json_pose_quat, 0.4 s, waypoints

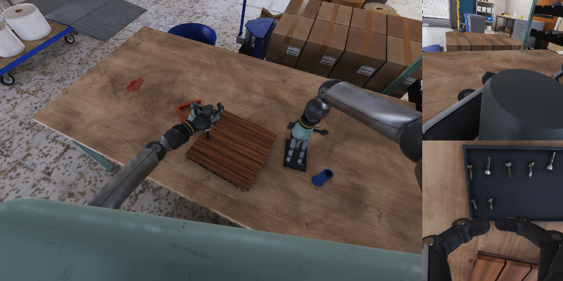R 602 -297 32, 0 1 -100, -100 5 0, 5, tips 0 -12 129, 23 102 129, 0 10 131, -23 103 129. L 634 44 193, 77 -64 2, -64 -77 4, 0, tips 0 -3 137, 23 31 54, 0 16 78, -23 34 49. Base. Camera 122 9 767, 51 7 -86, 14 -99 0
{"right": {"position": [0.602, -0.297, 0.032], "rotation": [0.003, -0.688, 0.726, 0.005], "gripper": 0.005, "thumb": [0.000, -0.012, 0.129], "index": [0.023, 0.102, 0.129], "middle": [0.000, 0.010, 0.131], "ring": [-0.023, 0.103, 0.129]}, "left": {"position": [0.634, 0.044, 0.193], "rotation": [0.256, 0.661, -0.226, 0.668], "gripper": 0.000, "thumb": [0.000, -0.003, 0.137], "index": [0.023, 0.031, 0.054], "middle": [0.000, 0.016, 0.078], "ring": [-0.023, 0.034, 0.049]}, "base": [0.000, 0.000, 0.000]}

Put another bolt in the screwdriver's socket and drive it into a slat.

{"right": {"gripper": 0.004, "thumb": [0.000, -0.012, 0.128], "index": [0.023, 0.102, 0.130], "ring": [-0.023, 0.103, 0.128]}, "left": {"position": [0.634, 0.044, 0.187], "rotation": [0.257, 0.657, -0.225, 0.672], "thumb": [0.000, -0.018, 0.131], "index": [0.022, -0.010, 0.021], "middle": [0.001, -0.012, 0.019], "ring": [-0.022, -0.012, 0.019]}}
